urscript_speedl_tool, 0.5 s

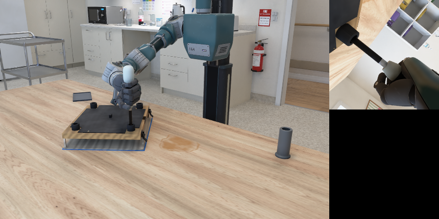R -137 295 930, -23 11 -97, 97 14 -21, 0, tips 35 65 102, 20 38 67, 6 37 67, -9 33 63, -22 32 59. Base. Camera 472, 0 32 95, 100 1 0

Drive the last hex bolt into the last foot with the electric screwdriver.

speedl(in_tool([0.002, 0.000, 0.002, 0.00, 0.00, 0.00]), a=5)
rq_move(255)
set_thumb([0.000, 0.000, 0.000])
set_index([0.000, 0.000, 0.000])
set_middle([0.000, 0.000, 0.000])
set_ring([0.000, 0.000, 0.000])
set_little([0.000, 0.000, 0.000])
set_base([0.000, 0.000, 0.000])
